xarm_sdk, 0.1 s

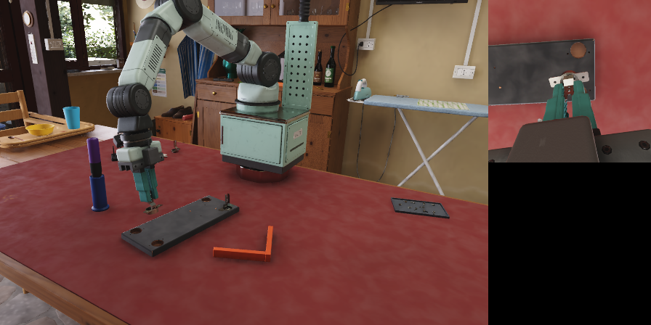R 566 -11 882, 1 19 -98, 100 -3 1, 12. Camera 1125 572 1240, -82 -47 -33, -51 86 2
arm.set_servo_cartesian([566.2, -10.9, 882.0, 179.7, -11.0, 88.2])
arm.set_gripper_position(105)

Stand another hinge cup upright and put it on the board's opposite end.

arm.set_servo_cartesian([574.2, -38.7, 875.0, 180.3, -12.1, 82.6])
arm.set_gripper_position(1)
